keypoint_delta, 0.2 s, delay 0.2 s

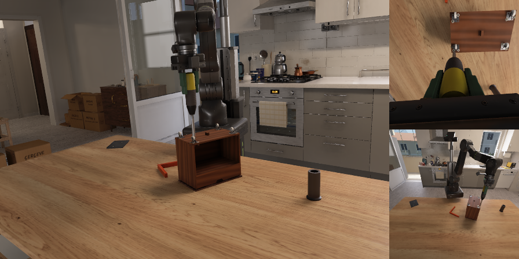R -24 127 1141, 0 100 0, 82 0 58, 37. Base. Camera 503, -2 23 97, 100 7 0

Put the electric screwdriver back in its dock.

R574474476512500501489500499 B500500500
